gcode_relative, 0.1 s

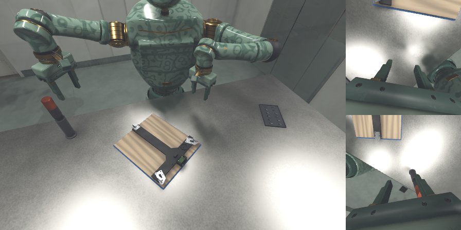R 521 -371 250, 0 0 -100, 87 -50 0, 62. L 440 130 121, 0 0 -100, -77 -64 0, 59. Base. Camera 1038 -59 643, -68 7 -73, 11 99 0

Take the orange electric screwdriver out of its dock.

T1 G91 G1 X-0.8 Y-12.2 Z3.3 A0.1 B0.0 C-4.3 S61.7
